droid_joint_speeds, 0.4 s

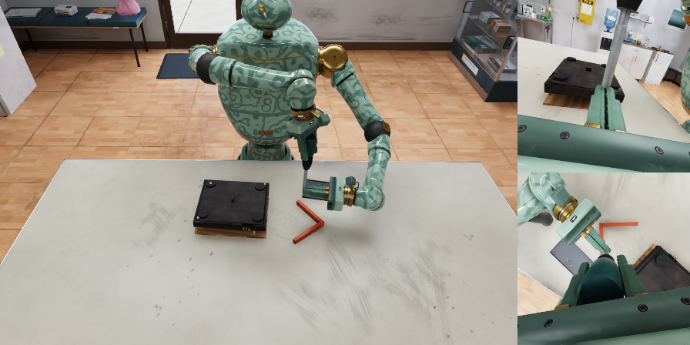R joints 124 -9 -98 62 137 -92 47, 538 134 285, 16 19 -97, 77 -64 0, 37. L joints 56 36 -50 64 -64 98 -128, 537 140 125, -16 -99 0, -99 16 0, 2. Torso joints 244. Base. Camera 1397 13 991, -73 -3 -68, -3 100 0

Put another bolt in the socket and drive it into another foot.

[0.00, 0.00, 0.00, 0.00, 0.00, 0.00, 0.00, 0.75, 0.00, 0.00, 0.00, 0.00, 0.00, 0.00, 0.01, 0.88, 0.000, 0.000, 0.000, 0.000]
